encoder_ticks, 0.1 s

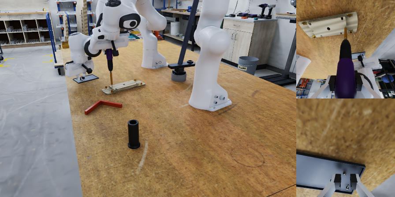R joints 36 37 -19 119 26 28 56, 611 -212 26, 0 0 -100, 85 52 0, 17. L joints 17 -1 21 140 46 29 -85, 461 23 236, 4 -46 -88, 100 8 0, 34. Camera 692 1173 509, -33 -84 -44, -93 37 0
2462,2469,1827,3407,2344,2362,2687,17,2242,2031,2289,3646,2569,2379,1080,34

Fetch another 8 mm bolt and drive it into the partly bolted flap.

2424,2459,1852,3399,2299,2368,2551,8,2242,2029,2289,3646,2569,2381,1080,0
